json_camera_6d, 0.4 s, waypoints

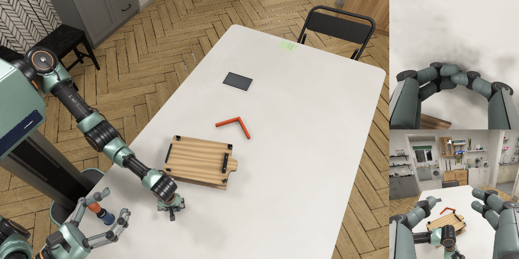R -188 175 594, 69 -62 38, 73 56 -40, 56, tips 0 -37 146, 12 36 147, -12 36 147. L -92 335 1085, 6 55 83, -98 19 -6, 0, tips 0 4 128, 12 -2 129, -12 -3 129. Base. Camera 1088, -5 -56 -83
{"right": {"position": [-0.188, 0.175, 0.594], "rotation": [-0.034, -0.553, -0.833, 0.725, 0.560, -0.401], "gripper": 0.056, "thumb": [0.000, -0.037, 0.146], "index": [0.012, 0.036, 0.147], "middle": [-0.012, 0.036, 0.147]}, "left": {"position": [-0.092, 0.335, 1.085], "rotation": [0.192, 0.813, -0.550, -0.980, 0.191, -0.060], "gripper": 0.000, "thumb": [0.000, 0.004, 0.128], "index": [0.012, -0.002, 0.129], "middle": [-0.012, -0.003, 0.129]}, "base": [0.000, 0.000, 0.000]}

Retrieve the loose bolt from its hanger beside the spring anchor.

{"right": {"position": [-0.188, 0.175, 0.594], "rotation": [-0.034, -0.553, -0.833, 0.726, 0.559, -0.400], "gripper": 0.056, "thumb": [0.000, -0.038, 0.146], "index": [0.012, 0.036, 0.147], "middle": [-0.012, 0.036, 0.147]}, "left": {"position": [-0.092, 0.336, 1.086], "rotation": [0.192, 0.812, -0.551, -0.980, 0.191, -0.059], "gripper": 0.000, "thumb": [0.000, 0.002, 0.126], "index": [0.012, -0.001, 0.128], "middle": [-0.012, -0.001, 0.128]}, "base": [0.000, 0.000, 0.000]}
